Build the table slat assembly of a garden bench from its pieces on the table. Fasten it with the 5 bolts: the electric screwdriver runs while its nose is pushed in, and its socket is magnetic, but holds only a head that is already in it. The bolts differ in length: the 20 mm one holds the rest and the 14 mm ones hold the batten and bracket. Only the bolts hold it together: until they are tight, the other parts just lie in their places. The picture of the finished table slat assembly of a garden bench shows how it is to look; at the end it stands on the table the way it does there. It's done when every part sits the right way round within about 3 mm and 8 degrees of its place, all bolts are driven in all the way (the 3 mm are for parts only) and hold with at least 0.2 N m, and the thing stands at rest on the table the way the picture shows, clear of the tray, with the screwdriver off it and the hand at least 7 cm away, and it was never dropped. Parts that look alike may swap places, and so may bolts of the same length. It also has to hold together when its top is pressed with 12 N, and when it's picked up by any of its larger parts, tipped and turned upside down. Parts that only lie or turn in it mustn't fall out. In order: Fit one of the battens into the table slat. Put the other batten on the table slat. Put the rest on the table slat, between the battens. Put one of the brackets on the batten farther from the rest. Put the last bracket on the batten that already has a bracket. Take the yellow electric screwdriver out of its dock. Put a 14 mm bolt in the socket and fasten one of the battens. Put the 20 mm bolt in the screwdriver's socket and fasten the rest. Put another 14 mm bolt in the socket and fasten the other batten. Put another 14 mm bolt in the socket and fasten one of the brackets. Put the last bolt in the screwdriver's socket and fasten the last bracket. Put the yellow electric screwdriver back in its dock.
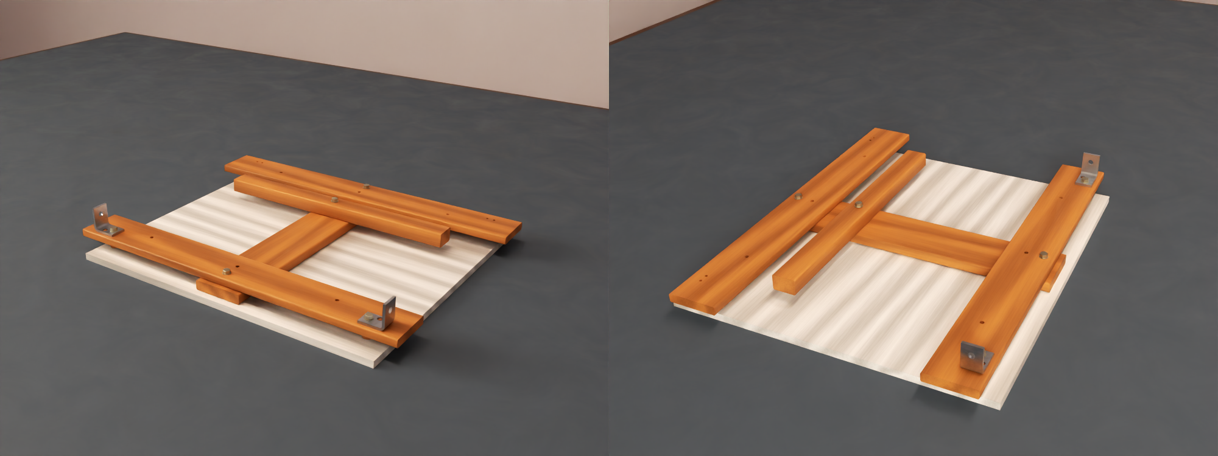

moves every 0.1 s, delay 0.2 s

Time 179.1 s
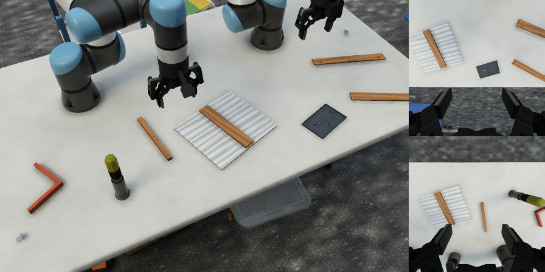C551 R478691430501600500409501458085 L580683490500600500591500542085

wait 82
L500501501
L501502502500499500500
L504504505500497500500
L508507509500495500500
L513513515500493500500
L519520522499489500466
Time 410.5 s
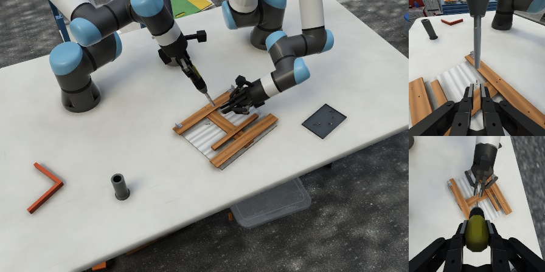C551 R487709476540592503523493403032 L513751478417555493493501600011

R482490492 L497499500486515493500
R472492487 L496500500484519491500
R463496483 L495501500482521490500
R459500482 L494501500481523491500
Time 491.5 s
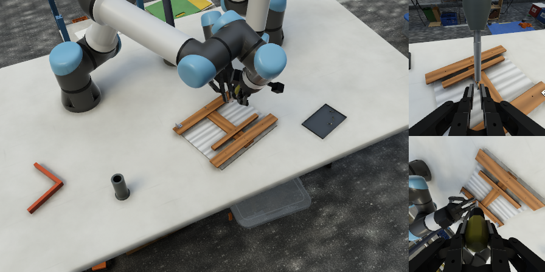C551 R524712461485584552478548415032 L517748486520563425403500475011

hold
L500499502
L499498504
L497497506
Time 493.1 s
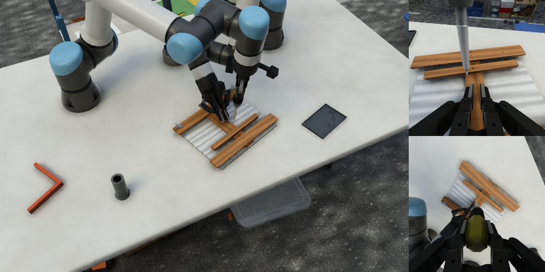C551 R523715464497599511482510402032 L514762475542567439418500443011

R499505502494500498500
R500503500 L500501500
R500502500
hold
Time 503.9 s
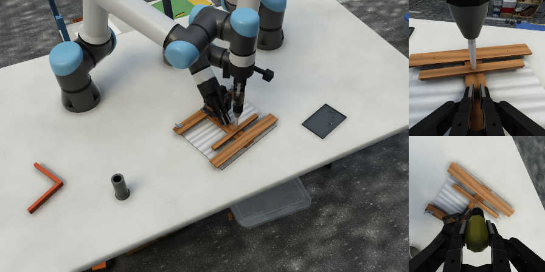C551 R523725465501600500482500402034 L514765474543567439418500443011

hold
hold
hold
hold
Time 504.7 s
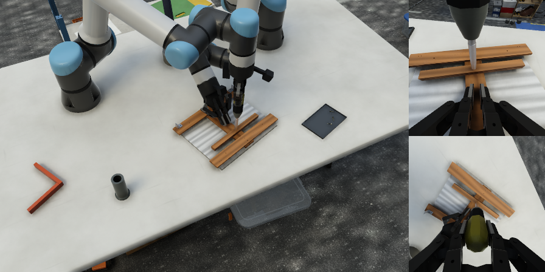C551 R523725465501600500482500402034 L514765474543567439418500443011

hold
hold
hold
hold
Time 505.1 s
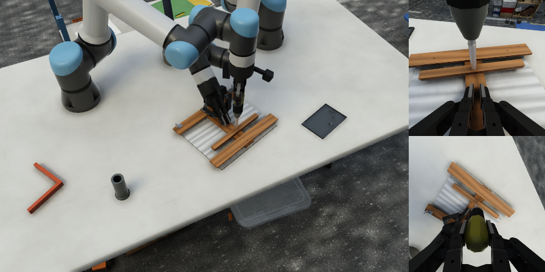C551 R523725465501600500482500402034 L514765474543567439418500443011

hold
R500504500
hold
hold
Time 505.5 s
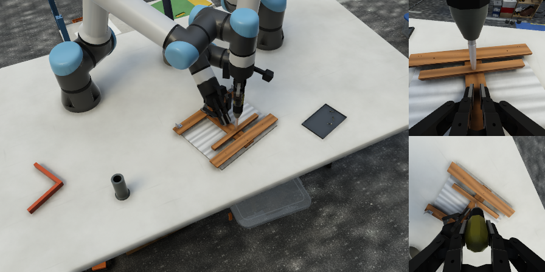C551 R523725465501600500482500402034 L514765474543567439418500443011

hold
hold
hold
hold
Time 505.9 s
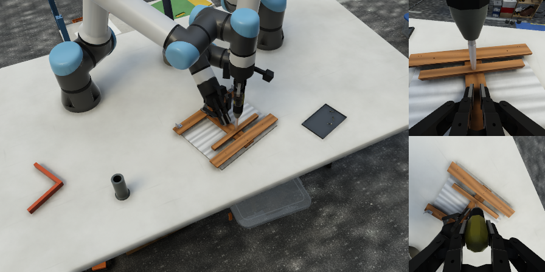C551 R523725465500600500483500402034 L514765474543567439418500443011

hold
hold
hold
hold
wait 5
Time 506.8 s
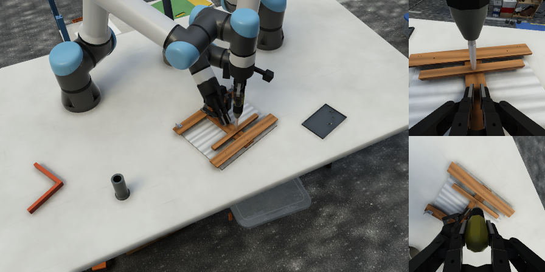C551 R523725465500600500482500402034 L514765474543567439418500443011

R499502500
R499501500
R500500500
R500499500
R500497500
R499495500
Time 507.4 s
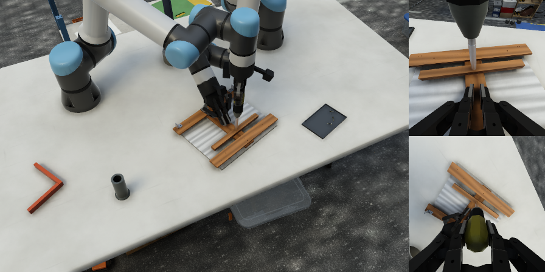C551 R523725465500600500482500402034 L514765474543567439418500443011

R500493500
R500491500
R500492500
R500491500
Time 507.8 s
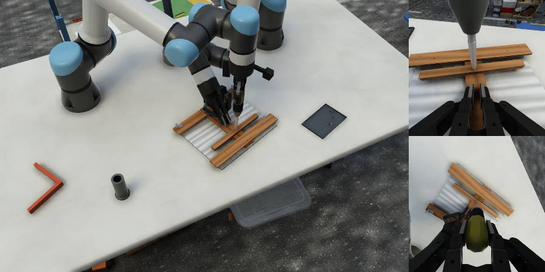C551 R523723465500600500482500402034 L514765474543567439418500443011

R500490500
R500491500
R500493500
R500495500
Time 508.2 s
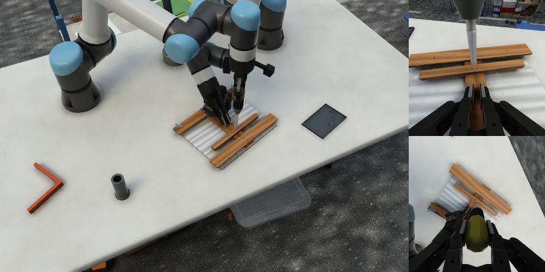C551 R523719465500600500482500402034 L514765474543567439418500443011

hold
R500498500
hold
hold
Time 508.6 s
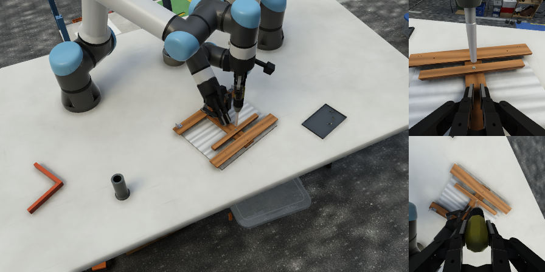C551 R523718465500600500482500402034 L514765474543567439418500443011

hold
hold
hold
hold
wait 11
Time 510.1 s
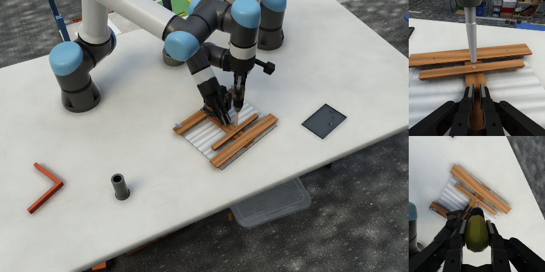C551 R523718465500600500482500402034 L514765474543567439418500443011

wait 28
R498499499 L500500500
R496498498 L500498501
R492498495 L500491503
R486498492 L502484505501499502500
R476498487 L515479505503496504500
R466496482 L531478505506494507500
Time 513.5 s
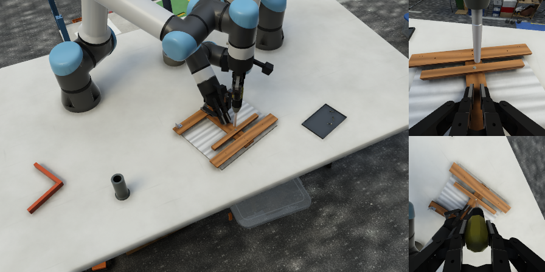C551 R521718464500600500482500402034 L514763475543567439418500443011

R460495478 L542481504507493509500
R458495478 L545486503508492510500
R457495477 L547489502508491510500
R457494477 L547491501508491510500
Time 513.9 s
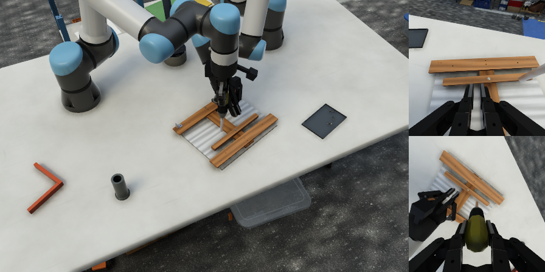C551 R506717455501600500482500402034 L528754477540576449424496435011

R457494476 L546493500508492509500
R457495476 L546495500508492509500
R458495477 L546498501508492510500
R457495476 L548499501508492510500
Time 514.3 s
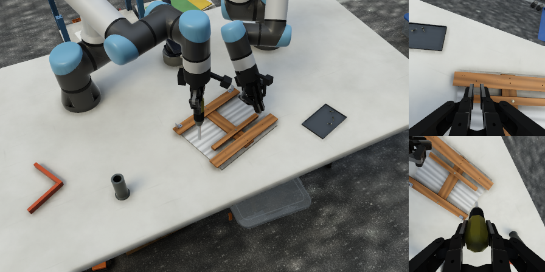C551 R487715445501600500482500402034 L549751477533587463433494426011

R457494477 L548500501508492509500
R455493477 L550501500508491509500
R456493477 L548502500507491509500
R458495477 L546503499507492509500
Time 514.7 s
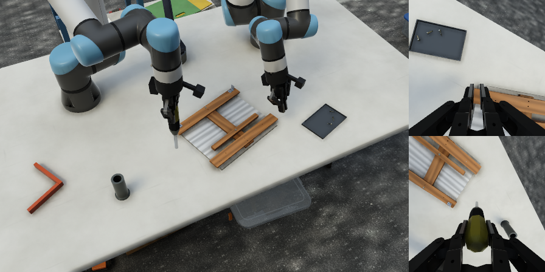C551 R468713435501600500482500402034 L570751477523595477444494418011

R463495479 L547505499508492509500
R469497483 L547506498508492509500
R478497489500500501500 L544510499507492509500
R486497493 L542513499506493508500
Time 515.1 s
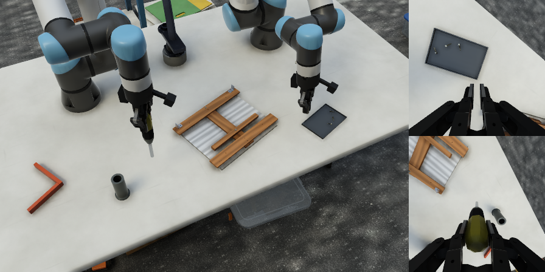C551 R450711426501600500482500402034 L591752476511599490455496411011

R492497496 L532517500505495506500
R496498498 L519518500503497504500
R499499499 L509515500
L503510500
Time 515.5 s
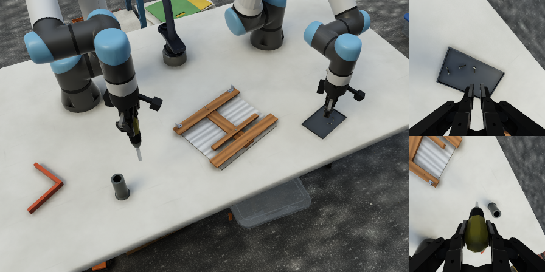C551 R444710423500600500482500402034 L606759476500600499464500407011

L500506500500499499500
L500504500
L500502500
hold
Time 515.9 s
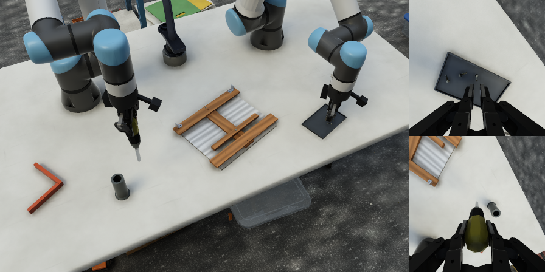C551 R444710423500600500482500402034 L608763476500600500465500406011

hold
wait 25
L500501500
L500503500
L500505500500499500500
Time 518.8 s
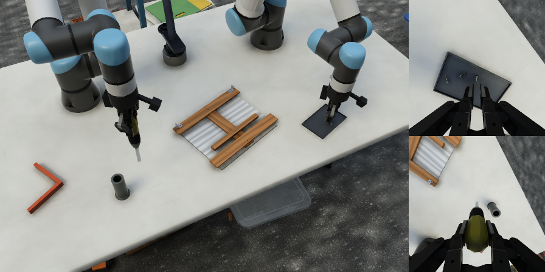C551 R444710423500600500482500402034 L608763476500600500465500406011

L500507500500498500500
L500509500
L500508500
L500506500
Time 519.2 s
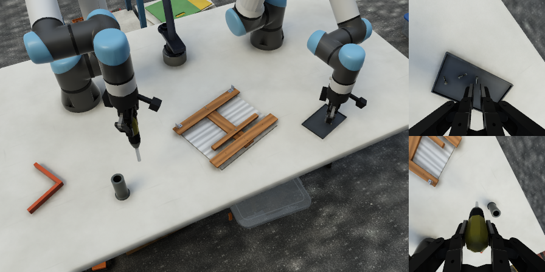C551 R444710423500600500482500402034 L608765476500600500466500406011

L500503500
L500502500
L500502500
L500502500
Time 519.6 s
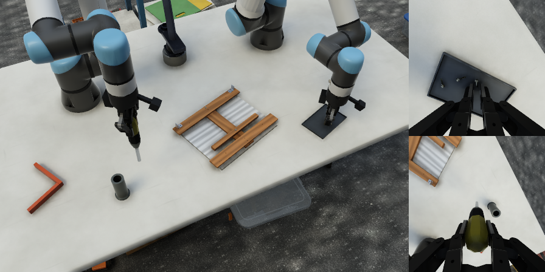C551 R444710423500600500482500402034 L608768476500600500467500406011

L500501500500500500489
hold
hold
hold
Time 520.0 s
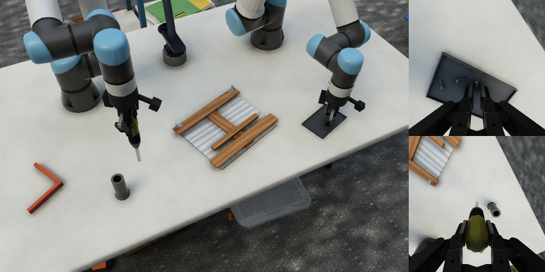C551 R444710423500600500482500402034 L608768476500600500467500406002

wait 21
R501497500 L500498500
R503494500 L500496500
R508491501502500500500 L499491500
R516490503504500501500 L495487500499501499500
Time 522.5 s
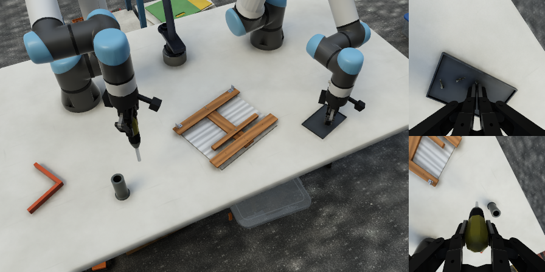C551 R445710423500600500482500402034 L608768476500600500467500406002

R529489506506500502500 L483485499497505497500
R540490508509500502500 L470486499495508495500
R547493509511500503500 L460488498493510493500
R550496510511500503500 L455491498492512492500
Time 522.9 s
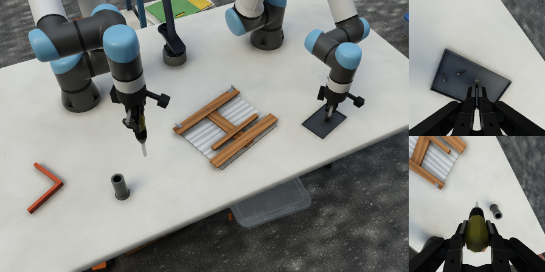C551 R454705425498600507482506402034 L603762476503600497462498407002

R550498510511500502500 L454493498491513492500
R550499510512501502500 L454494498491513493500
R550501510512501502500 L456496499491512493500
R551502510511500502500 L455497499491512493500
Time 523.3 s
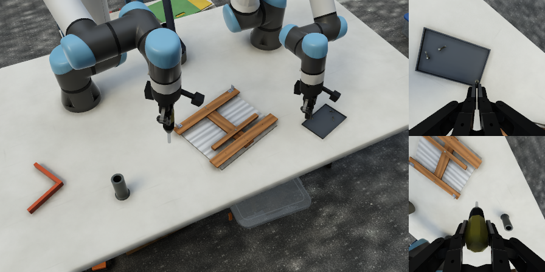C551 R476704429493597523481521404034 L583758475513598483446493416002

R551503511511500502500 L454498497491512492500
R551504513512500502500 L453498496492512492500
R549506513512501502500 L454500497492513493500
R546508512511501502500 L453501498491513492500
